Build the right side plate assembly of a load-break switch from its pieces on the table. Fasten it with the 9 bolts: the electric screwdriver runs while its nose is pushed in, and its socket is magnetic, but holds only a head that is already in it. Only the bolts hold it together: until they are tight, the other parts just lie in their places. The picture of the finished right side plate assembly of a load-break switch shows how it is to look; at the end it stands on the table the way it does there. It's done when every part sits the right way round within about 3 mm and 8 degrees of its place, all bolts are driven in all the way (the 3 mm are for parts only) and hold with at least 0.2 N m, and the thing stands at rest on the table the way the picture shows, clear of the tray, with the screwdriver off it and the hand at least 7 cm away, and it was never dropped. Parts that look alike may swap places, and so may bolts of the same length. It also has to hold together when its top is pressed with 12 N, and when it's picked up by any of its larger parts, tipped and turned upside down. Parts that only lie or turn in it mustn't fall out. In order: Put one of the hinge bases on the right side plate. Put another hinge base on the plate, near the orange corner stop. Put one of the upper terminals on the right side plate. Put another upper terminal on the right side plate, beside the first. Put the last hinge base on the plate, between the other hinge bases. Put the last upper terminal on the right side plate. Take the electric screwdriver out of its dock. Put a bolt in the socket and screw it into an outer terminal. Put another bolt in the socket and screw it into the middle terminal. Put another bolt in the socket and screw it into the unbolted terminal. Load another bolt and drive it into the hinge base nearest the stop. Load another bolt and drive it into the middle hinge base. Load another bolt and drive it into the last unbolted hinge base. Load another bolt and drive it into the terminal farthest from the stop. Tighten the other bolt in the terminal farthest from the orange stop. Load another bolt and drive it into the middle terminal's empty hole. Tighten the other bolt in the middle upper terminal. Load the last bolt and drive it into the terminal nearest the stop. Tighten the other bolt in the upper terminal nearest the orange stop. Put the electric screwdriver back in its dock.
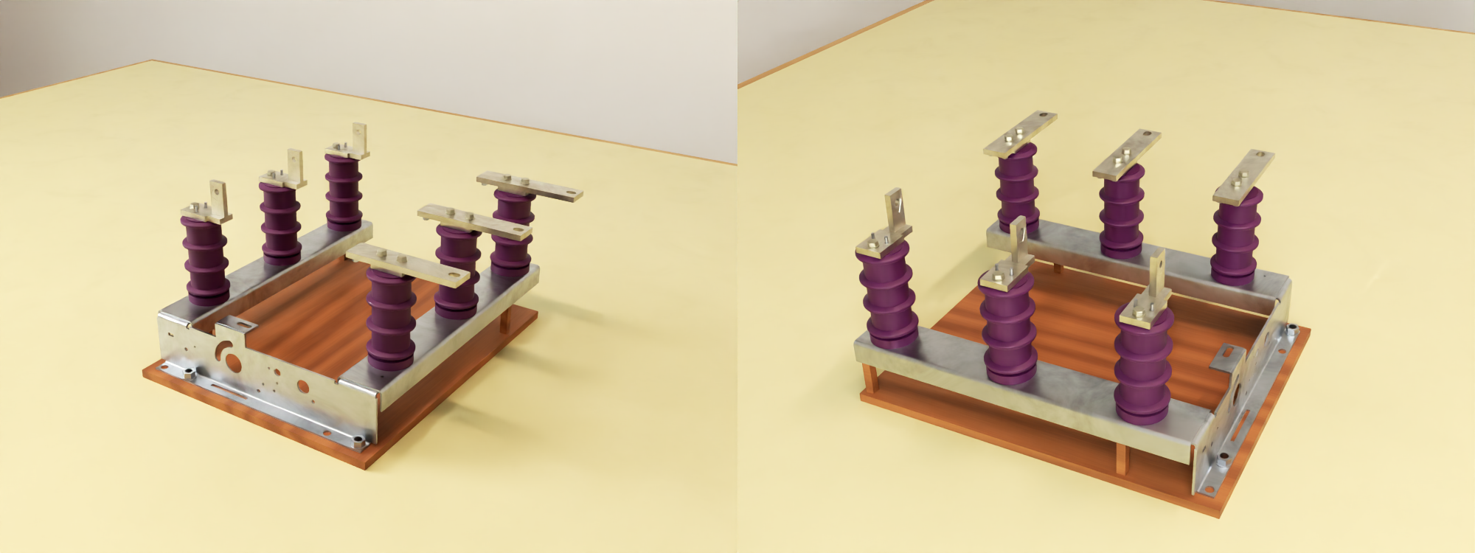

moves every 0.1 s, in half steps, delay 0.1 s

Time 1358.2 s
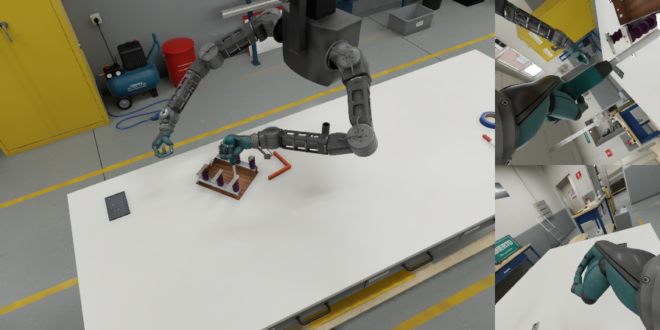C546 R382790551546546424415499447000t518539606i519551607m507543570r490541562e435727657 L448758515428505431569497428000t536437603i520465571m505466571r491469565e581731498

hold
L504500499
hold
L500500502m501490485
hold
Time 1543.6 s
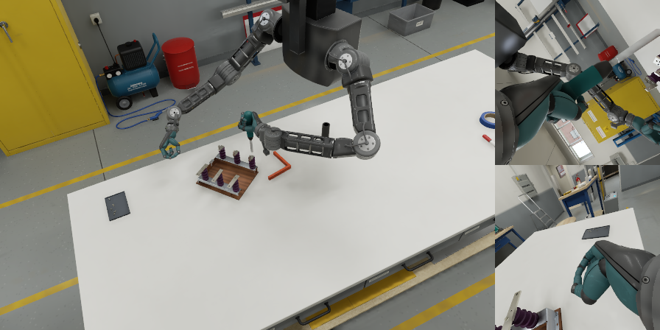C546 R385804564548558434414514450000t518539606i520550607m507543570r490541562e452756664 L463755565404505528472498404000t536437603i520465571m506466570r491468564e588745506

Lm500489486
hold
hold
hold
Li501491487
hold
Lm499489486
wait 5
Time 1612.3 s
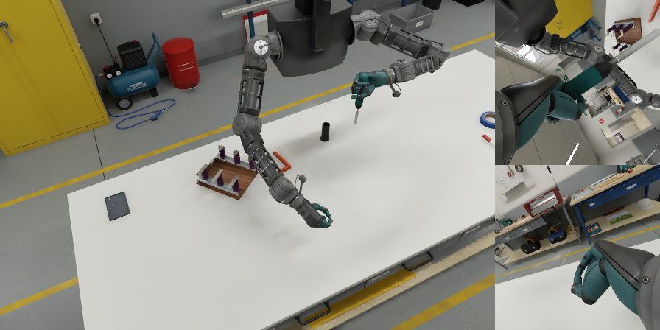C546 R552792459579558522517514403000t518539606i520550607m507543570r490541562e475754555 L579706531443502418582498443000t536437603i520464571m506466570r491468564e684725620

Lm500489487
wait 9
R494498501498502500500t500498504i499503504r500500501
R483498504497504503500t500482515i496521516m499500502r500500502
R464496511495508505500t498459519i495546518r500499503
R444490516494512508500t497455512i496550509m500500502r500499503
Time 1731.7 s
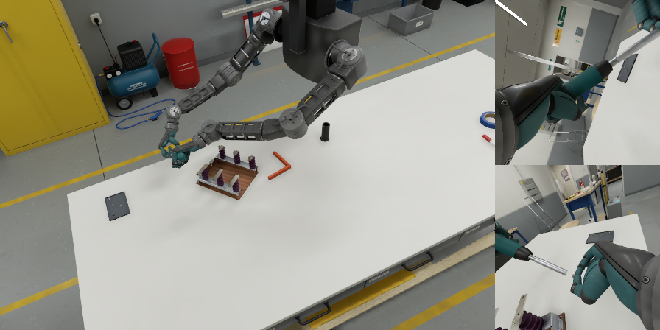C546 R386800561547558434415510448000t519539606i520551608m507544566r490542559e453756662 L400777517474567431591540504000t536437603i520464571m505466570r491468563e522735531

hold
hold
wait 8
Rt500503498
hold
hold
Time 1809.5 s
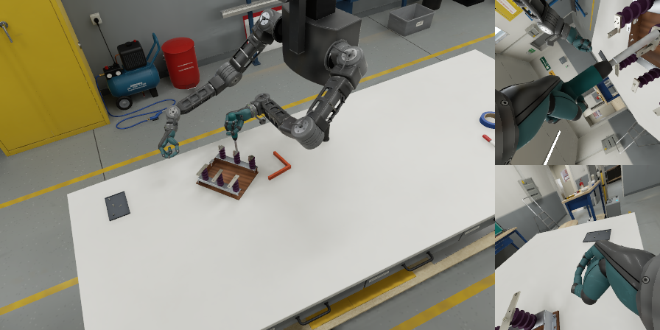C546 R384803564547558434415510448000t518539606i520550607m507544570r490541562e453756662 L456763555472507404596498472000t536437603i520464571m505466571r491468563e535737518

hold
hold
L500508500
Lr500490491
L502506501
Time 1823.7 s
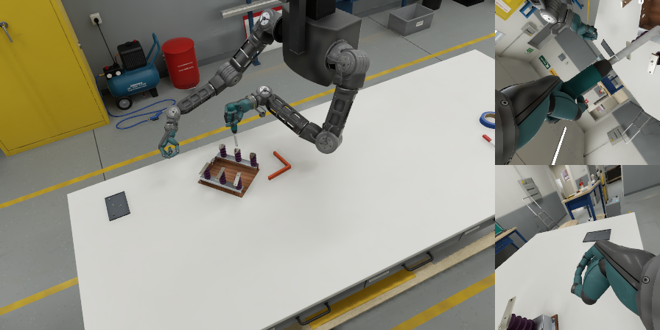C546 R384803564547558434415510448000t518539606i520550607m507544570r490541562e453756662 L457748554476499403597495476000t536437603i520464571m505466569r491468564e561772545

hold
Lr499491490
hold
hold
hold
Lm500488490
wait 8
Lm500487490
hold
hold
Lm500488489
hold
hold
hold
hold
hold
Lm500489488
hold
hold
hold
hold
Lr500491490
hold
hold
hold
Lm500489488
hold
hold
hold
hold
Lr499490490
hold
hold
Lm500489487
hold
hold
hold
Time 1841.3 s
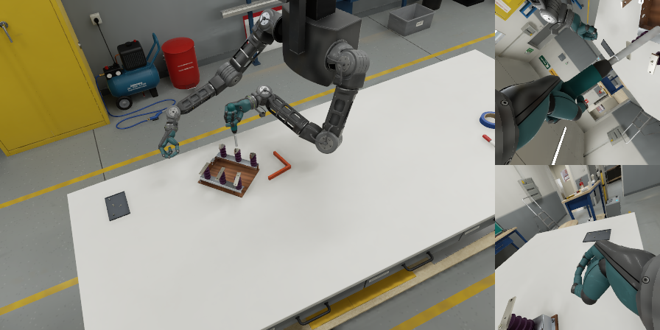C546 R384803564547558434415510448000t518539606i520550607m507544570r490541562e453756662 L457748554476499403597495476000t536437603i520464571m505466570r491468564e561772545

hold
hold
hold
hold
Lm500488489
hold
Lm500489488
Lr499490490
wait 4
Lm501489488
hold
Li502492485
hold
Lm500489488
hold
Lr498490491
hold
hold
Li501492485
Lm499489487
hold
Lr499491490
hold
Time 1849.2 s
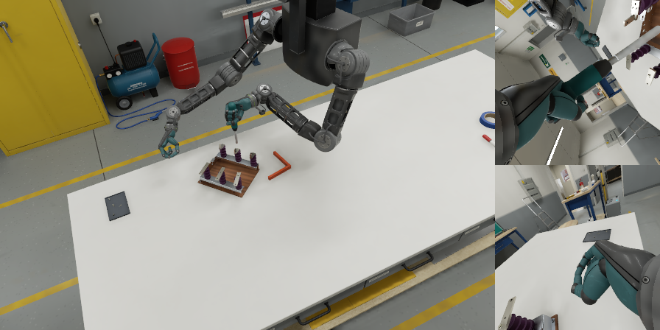C546 R384803564547558434415510448000t518539606i520550607m507544570r490541562e453756662 L457752559476503403597498476000t536437603i520464571m506466569r491468564e560773549

hold
hold
Lr499491490
Lm500488490
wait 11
Lm499489488
hold
hold
hold
hold
Lm500489488
hold
hold
hold
hold
hold
hold
hold
Lm501489487
hold
hold
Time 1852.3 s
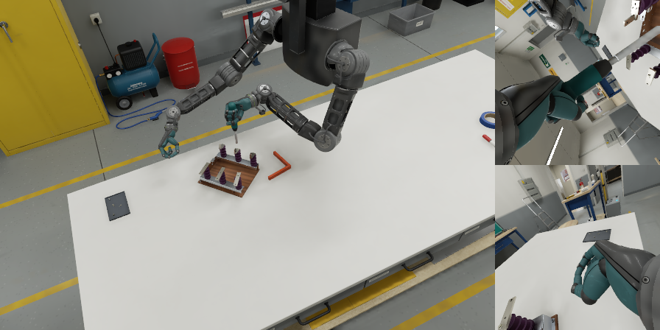C546 R384803564547558434415510448000t518539606i520550607m507544570r490541562e453756662 L457752559476503403597498476000t536437603i520464571m506466570r491468564e560773549

Lr500491490
Lm500488489
hold
hold
hold
hold
Lm499488490
hold
Lr499491490
hold
hold
hold
hold
hold
Lm500487490
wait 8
Lm500489488
hold
hold
hold
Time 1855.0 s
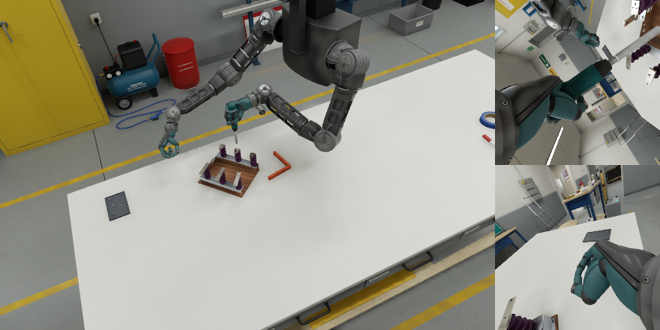C546 R384803564547558434415510448000t518539606i520550607m507544570r490541562e453756662 L457752559476503403597498476000t536437603i520464571m505466570r491468564e560773549

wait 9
Lm500489488r499490490
hold
hold
hold
hold
hold
hold
Lm500489487
hold
Li502492486r499490491
hold
Lm500488489
hold
hold
hold
Li501492485
hold
Lm500488490
hold
hold
Lr499491490
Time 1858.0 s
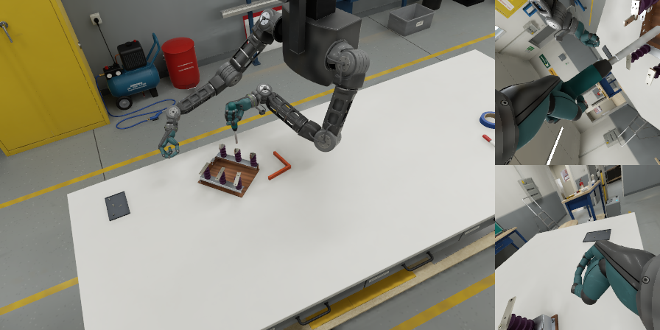C546 R384803564547558434415510448000t518539606i520550607m507544570r490541562e453756662 L457752559476503403597498476000t536437603i520464571m506466569r491468564e560773549

hold
hold
hold
Lm500488490
hold
hold
hold
hold
Lr499491490
hold
hold
hold
Lm500489488
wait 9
Lm499489488
hold
hold
hold
hold
hold
Lm500489487
hold
hold
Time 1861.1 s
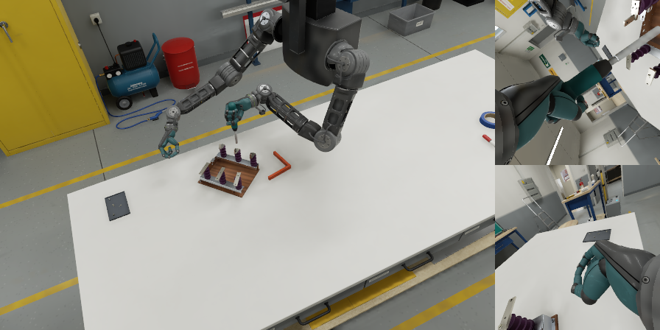C546 R384803564547558434415510448000t518539606i520550607m507544570r490541562e453756662 L457752559476503403597498476000t536437603i520464571m505466570r491468564e560773549

hold
Lm500488489
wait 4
Lm500488490
hold
hold
R500496500 L497496497504500501500
R500490500 L495490487507502502500
R500482500 L490480476512504505500
R500470500 L484470459517506510500
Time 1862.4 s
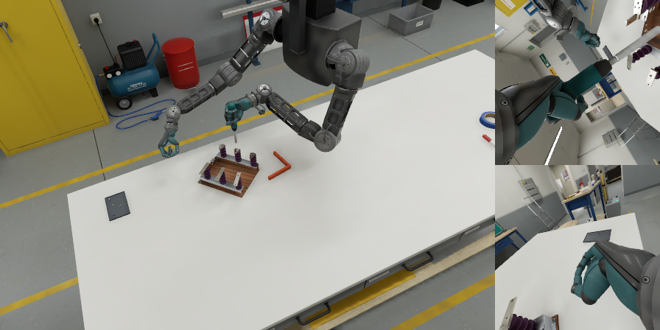C546 R384802564547558434415510448000t518539606i520550607m507544570r490541562e453756662 L457751558475505403597499475000t536437603i520464571m505466569r491468564e560773549

R500460500 L478460444522508515500
R500458500 L475452432528510520500m500487490
R500464500 L471448425530510521500r500490490
R500474498 L471448423532510521500
R500484498 L471448423531512519500e498480457
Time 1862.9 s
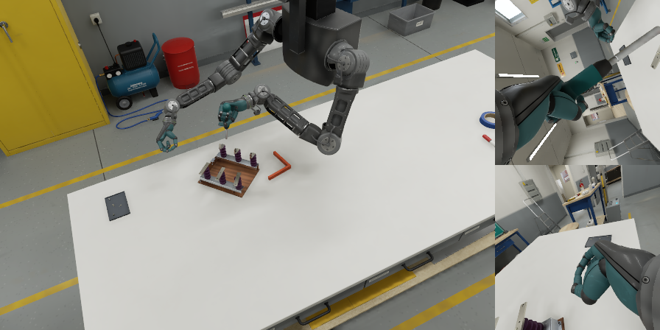C546 R384793564547558434415510449000t518539606i520550607m507544570r490541562e452756666 L450741543466521408593519470000t536437603i520464571m506466569r491468564e561770541

L471448425531512519500
L473448422530512521500
L473448422530512521500
L473448422532512521500r499491490
L471448423532512521500
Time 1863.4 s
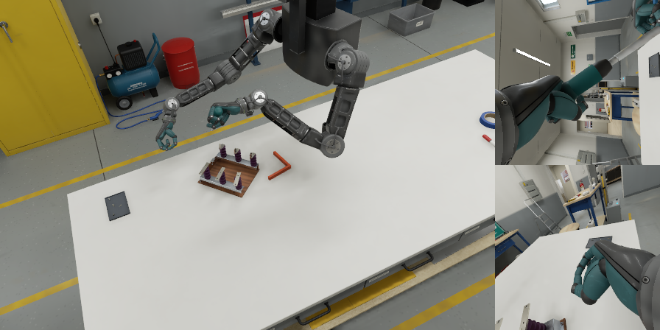C546 R384791564547558434415510448000t518539606i520550607m507544570r490541562e452756667 L442728522451538421584545470000t536437603i520464571m506466569r491468564e560765531

R498498500 L470448421530510521500
L472448420530510521500m500487490e488466462
L473450422531512519500
L472448420531512519500
L473450424530510520500
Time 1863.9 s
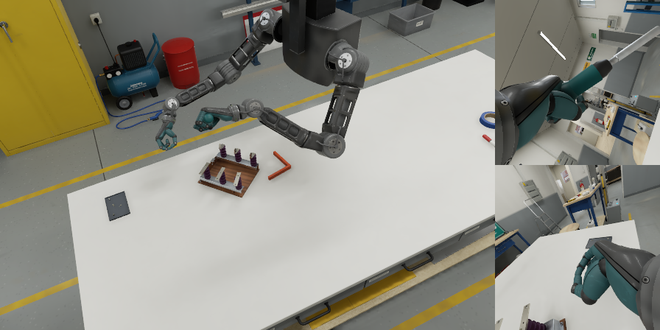C546 R384791564547558433415510448000t518539606i520550607m507544570r490541562e452756667 L433714502436547440570568478000t536437603i520464571m506466570r491468564e557756521

L475458434525508519500
L481468449520508516500
L489478466515506509500
L493486481509502504500
L496494493m500487491
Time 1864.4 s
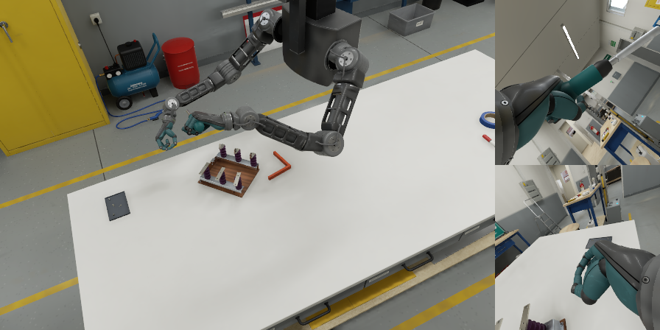C546 R384791564547558433415510448000t518539606i520550607m507544570r490541562e452756667 L427704486424548455558581489000t536437603i520464571m506466570r491468564e553748515

hold
L500500500500500500500
hold
hold
hold
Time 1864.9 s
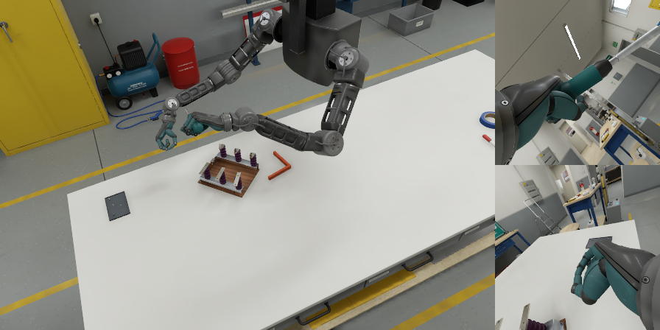C546 R384791564547558434415510448000t518539606i520550607m507544570r490541562e452756667 L426704485424548456557582490000t536437603i520464571m506466570r491468564e553747514

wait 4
B500500504
Lr499491489 B500500512
B500500521
Lm500488490 B500501530
Li501492484 B501501538
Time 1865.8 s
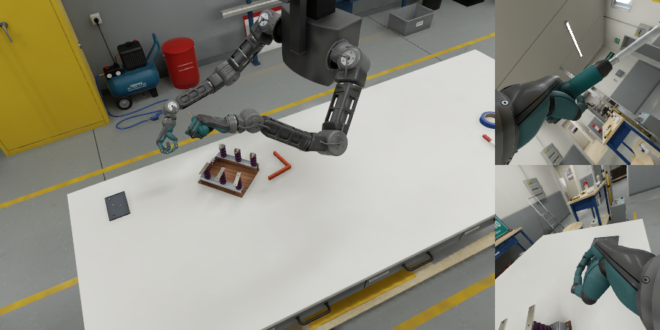C546 R387791557550558436417510445000t518539606i520550607m507544570r490541562e451756663 L433704480426548452557582492000t536437603i520464571m506466570r491468564e557748515

B501501546
B500501553
B500501559
R502502500 B500501564
B501501569
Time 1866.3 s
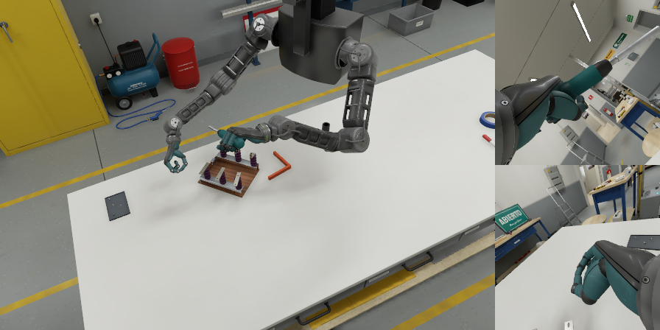C546 R405791525562558447430510430000t518539606i520550607m507544570r490541562e446756643 L464704459437548439558582504000t536437603i520464571m506466569r491468564e578748516

B501501574
B500501578
Lm499487491 B501501580
B501501581
B501502581
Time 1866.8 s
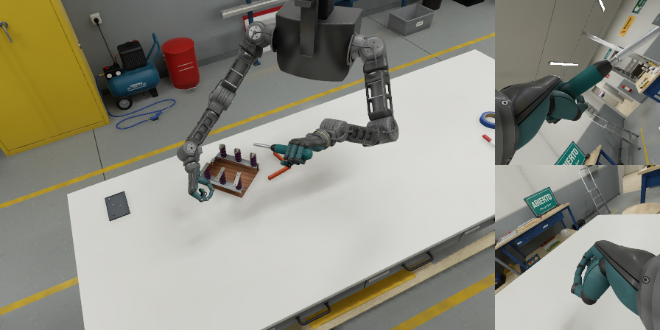C546 R441791486574558467453510412000t518539606i520550607m507544570r490541562e447756611 L517704439457548423554582520000t536437603i520465570m505466570r491468564e608748527

Li501492485 B501501581
Lm500488490r499491489 B501501580
L498498500502500500500 B501501578
B502501574
B501501570
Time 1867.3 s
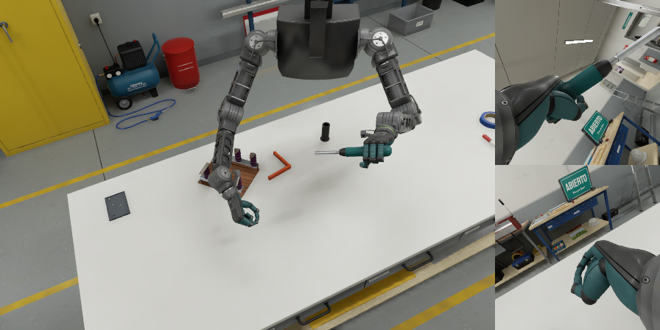C546 R489791457581558491482510402000t518539606i520550607m507544570r490541562e457756579 L576704436482548414546581535000t536437603i519465570m505466570r491468564e637747547

B501501565
B501500560
B501500553
B501500546
Li502492486m501488489 B501500538
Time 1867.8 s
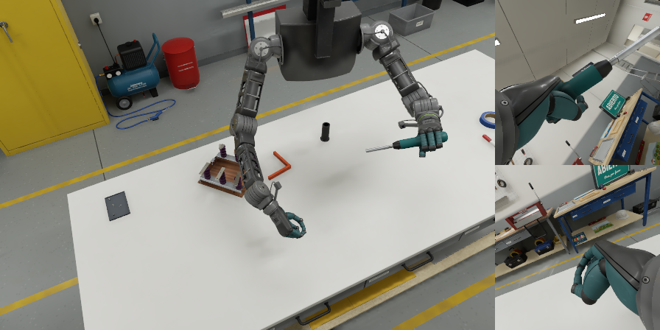C546 R529791446581558509504510401000t518539606i520550607m507544570r490541562e471756556 L619704445502548412537581545000t536437603i519465570m505466570r491468564e654747568

B500501530
B500501522
B500500514
hold
hold
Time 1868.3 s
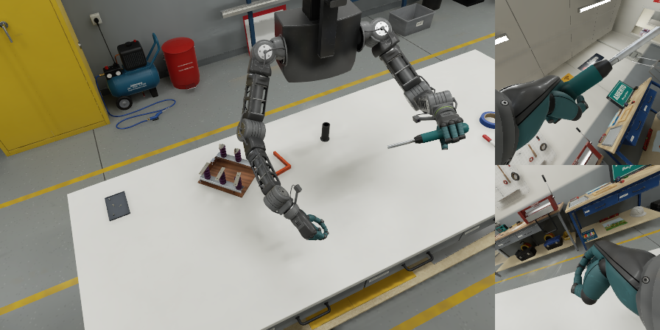C546 R546791445580558516513510401000t518539606i520550607m507544570r490541562e479756548 L635704451510548413533581548000t536437603i520465570m506466570r491468564e659747579

hold
hold
L502498500r499491488
Lm499488490
Li501491486
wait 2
Li501491487
hold
Lr500491488
Lm500488489
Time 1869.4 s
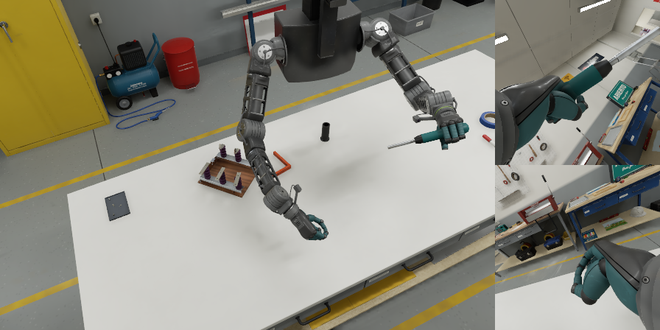C546 R546791445580558516513510401000t518539606i520550607m507544570r490541562e479756548 L635704451510548413533581548000t536437603i519464570m505466570r491468564e659747579

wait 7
Li502491487m501488490
hold
hold
Lr499491488
Lm500488489
hold
hold
hold
Lm499488489
hold
Li501491487
hold
hold
hold
hold
hold
hold
Lr499492488
hold
hold
hold
hold
R496500501t500501500i500500499
R487498505500504502500t500499500i500503500m500500502r500500501 Lm500488490
R469496510501508504500t500496501i499508501m500500504r500500503
R449492517503512503500t500495501i498509501r500500504
R429490522503516505500
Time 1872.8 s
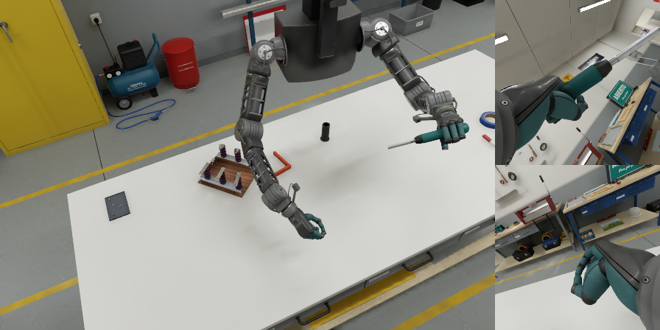C546 R542791446579559514510510401000t518538606i520553607m507544572r490540563e476757550 L635704451510548413533581548000t536437603i520464571m505466570r491468564e659747579

R414488527504520507500
R405488532504522509500 Lm501488489
R403486532504522509500
R402486530504522507500
R404488530504522507500
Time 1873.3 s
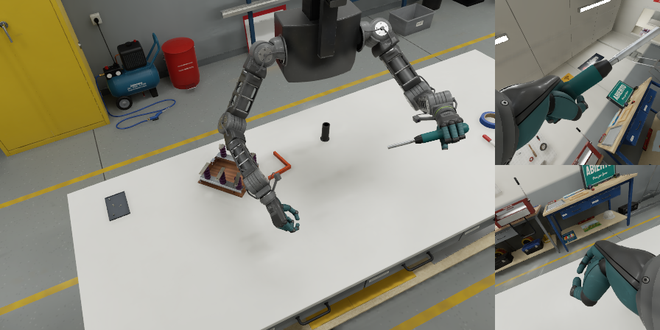C546 R519788453576565501490514401003t518534607i518560608m507544574r490541566e457757563 L635704451509548413533581548000t536437603i520464570m506466570r491468564e659747579

R404486530504522509500
R402484530504522509500 Lm500488489
R402484530504524507500
R404486530504524507500
R404486530504522509500
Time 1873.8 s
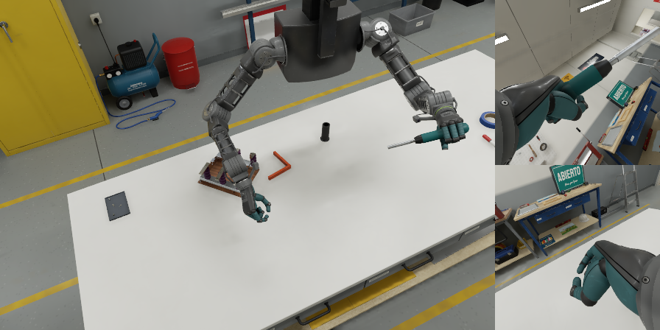C546 R491784461570570487467515407003t518534607i518560608m507544574r490541566e441752578 L635704451509548413533581548000t536437603i520464570m506466570r491468564e659747579

R404486530506522509500 Lm499488490
R404486530506524507500
R404488530504524507500
R404490530504524507500
R404488528504524507500 Lm500488489
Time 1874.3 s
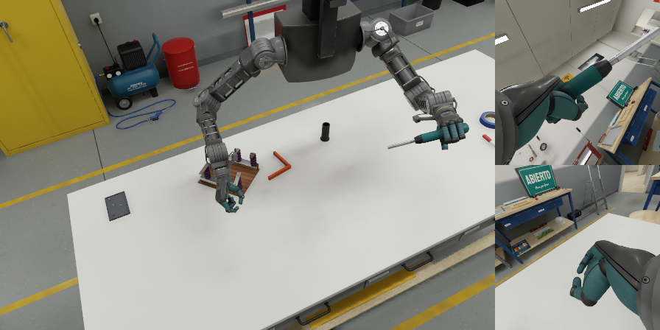C546 R464780469560576476446516417003t518534607i518560608m507544574r490541566e431745591 L635704451509548413533581548000t536437603i520464571m505466570r491468564e659747579

R406486527504524507500
R406486529504522507500e490488535
R405486532504524507500
R405486532504524507500
R406488529504524507500
